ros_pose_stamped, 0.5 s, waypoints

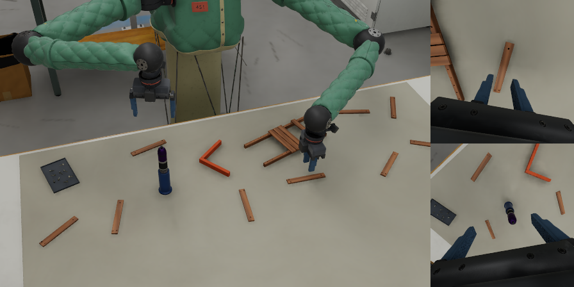R 707 -356 310, 1 0 -100, 35 94 0, 110. L 859 152 77, -1 0 -100, 100 -3 -1, 36. Base. Camera 1988 -552 1357, -70 22 -68, 30 96 1
right_pose: {position: {x: 0.7073, y: -0.3562, z: 0.3099}, orientation: {x: 0.177, y: 0.984, z: 0.001, w: 0.003}}
right_gripper: {position: 0.1100}
left_pose: {position: {x: 0.8593, y: 0.1517, z: 0.0765}, orientation: {x: -0.717, y: -0.697, z: 0.002, w: 0.003}}
left_gripper: {position: 0.0356}
base: {forward: 0.0000, left: 0.0000, turn_left: 0.000}

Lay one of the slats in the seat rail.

right_pose: {position: {x: 0.7068, y: -0.3558, z: 0.3101}, orientation: {x: 0.177, y: 0.984, z: 0.000, w: 0.003}}
left_pose: {position: {x: 0.8584, y: 0.1526, z: 0.0546}, orientation: {x: -0.725, y: -0.689, z: 0.001, w: 0.002}}
base: {forward: 0.0000, left: -0.0002, turn_left: -0.001}
